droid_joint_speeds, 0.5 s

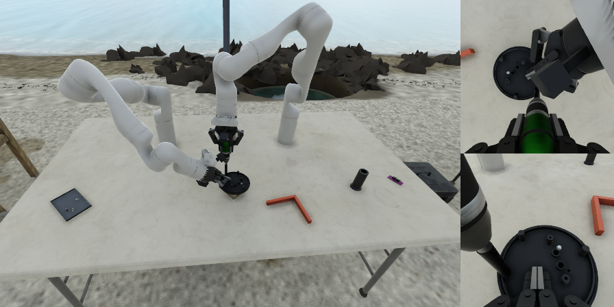R joints -20 62 -50 102 -8 39 108, 428 -41 80, -29 69 -66, 92 40 0, 0. L joints 22 37 -46 85 28 70 118, 384 -38 212, 1 0 -100, -18 -98 0, 30. Camera 1085 -98 741, -78 9 -62, 9 100 2

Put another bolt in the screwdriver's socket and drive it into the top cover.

[0.00, 0.00, 0.00, 0.00, 0.00, 0.00, 0.00, 1.00, 0.00, 0.01, 0.00, 0.01, 0.01, -0.02, -0.01, 1.00]
